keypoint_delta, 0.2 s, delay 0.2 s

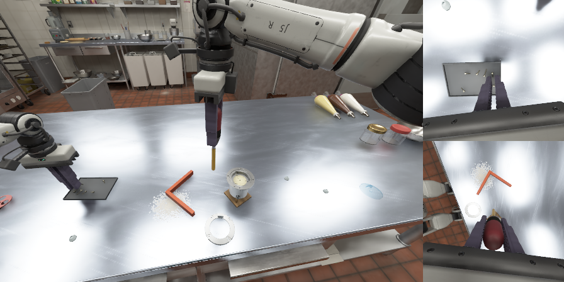R 6 245 342, -1 100 0, 26 0 97, 36. L -495 478 365, 0 100 2, -99 0 -13, 9. Base. Head 0 37. Camera 505, 0 61 79, 100 0 0

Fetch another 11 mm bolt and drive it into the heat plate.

R500499500503499509498499490 L500504500496500500505500501
